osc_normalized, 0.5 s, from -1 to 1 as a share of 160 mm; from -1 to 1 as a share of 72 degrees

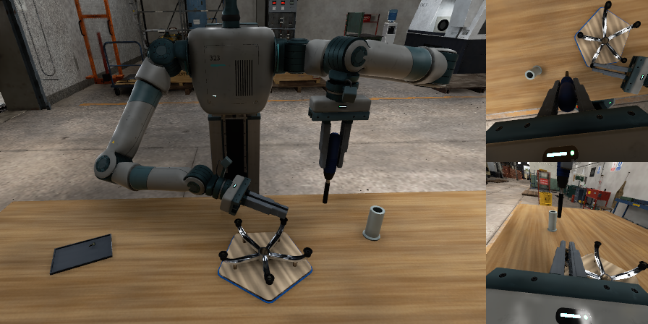R 526 139 89, 30 92 -25, 95 -31 0, 8. L 530 254 246, 0 0 -100, 0 -100 0, 31. Camera 1173 22 586, -89 1 -46, 2 100 -1

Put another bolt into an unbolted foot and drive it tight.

[0.000, 0.000, 0.009, 0.000, 0.000, 0.000, 1.00, 0.000, 0.000, 0.000, 0.000, 0.000, 0.000, 0.77]
